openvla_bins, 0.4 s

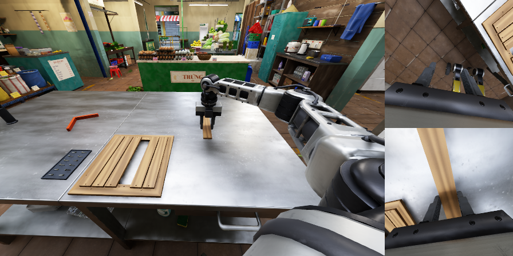R 70 -8 635, 0 80 60, 100 2 -3, 38. L -418 186 208, 0 81 59, 84 -32 44, 60. Base. Head -33 36. Camera 1205, 0 -81 -59

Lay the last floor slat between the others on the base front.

72 138 92 128 128 128 66 128 128 128 128 128 128 140 128 128 128 128 128
